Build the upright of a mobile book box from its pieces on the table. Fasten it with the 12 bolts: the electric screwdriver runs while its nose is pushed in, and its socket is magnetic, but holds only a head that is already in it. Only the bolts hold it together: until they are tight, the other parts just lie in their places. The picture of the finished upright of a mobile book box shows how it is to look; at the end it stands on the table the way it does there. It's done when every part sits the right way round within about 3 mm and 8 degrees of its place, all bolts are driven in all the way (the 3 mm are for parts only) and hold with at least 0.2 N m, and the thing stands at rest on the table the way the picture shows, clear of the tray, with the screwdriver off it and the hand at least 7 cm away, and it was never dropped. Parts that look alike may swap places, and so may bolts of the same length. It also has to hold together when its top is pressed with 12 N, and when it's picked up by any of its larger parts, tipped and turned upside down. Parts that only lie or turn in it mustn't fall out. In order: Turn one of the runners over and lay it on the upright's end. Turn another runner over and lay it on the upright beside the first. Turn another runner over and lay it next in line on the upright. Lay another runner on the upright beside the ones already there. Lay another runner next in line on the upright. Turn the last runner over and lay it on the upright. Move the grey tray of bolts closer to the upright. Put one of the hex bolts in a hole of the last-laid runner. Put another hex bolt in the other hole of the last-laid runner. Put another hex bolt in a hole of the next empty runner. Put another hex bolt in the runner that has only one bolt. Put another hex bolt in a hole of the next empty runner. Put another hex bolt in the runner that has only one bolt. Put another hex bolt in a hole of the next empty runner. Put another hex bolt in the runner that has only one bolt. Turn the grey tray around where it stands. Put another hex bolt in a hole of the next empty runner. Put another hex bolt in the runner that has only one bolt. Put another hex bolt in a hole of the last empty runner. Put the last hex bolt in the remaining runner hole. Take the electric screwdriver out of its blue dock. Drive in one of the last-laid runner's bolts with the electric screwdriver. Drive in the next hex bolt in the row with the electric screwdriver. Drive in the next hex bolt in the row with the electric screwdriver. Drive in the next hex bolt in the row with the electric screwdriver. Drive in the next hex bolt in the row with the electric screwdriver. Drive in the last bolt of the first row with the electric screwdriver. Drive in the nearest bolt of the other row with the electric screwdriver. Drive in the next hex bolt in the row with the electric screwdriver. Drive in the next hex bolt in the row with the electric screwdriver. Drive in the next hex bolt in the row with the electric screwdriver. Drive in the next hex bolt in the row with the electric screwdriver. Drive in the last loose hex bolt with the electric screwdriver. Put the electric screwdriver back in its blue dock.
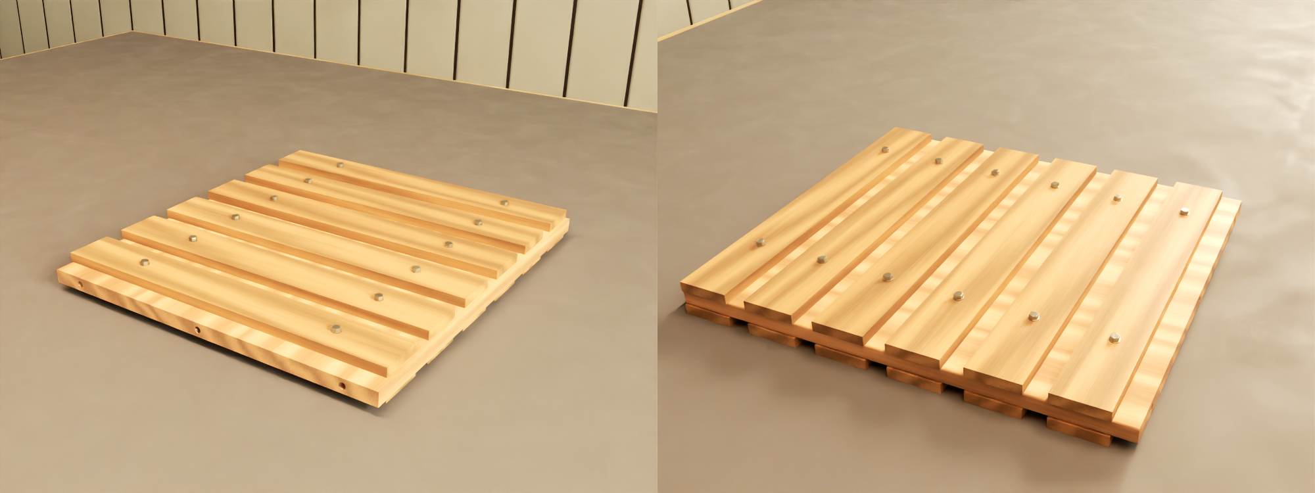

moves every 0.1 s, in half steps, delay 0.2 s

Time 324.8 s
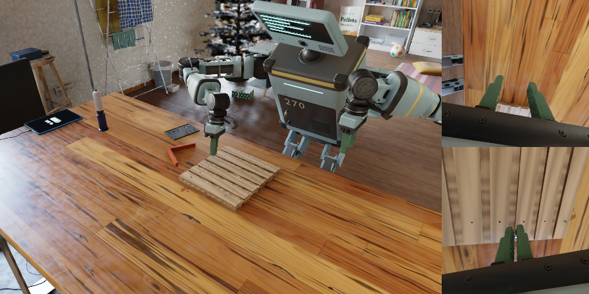C532 R497683535487597480468477408006e467621613 L602637478500600501437501422041e676604476

R546496409520488524500e561482359
R547494411520488524500
R545494415520488522500
R539496424522488522500
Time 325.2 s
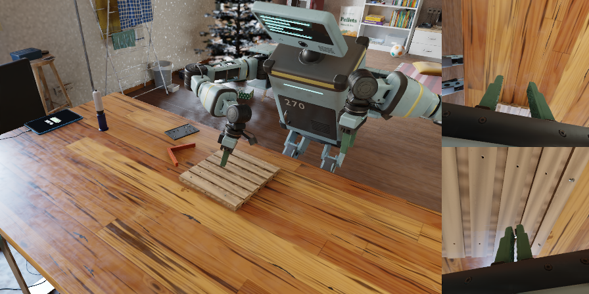C532 R507682515470595493480487403006e480618582 L602637478500600501437501422041e676604476

R532500439521490520500
R525506452514494513500
R519516463507496507500
R513528472
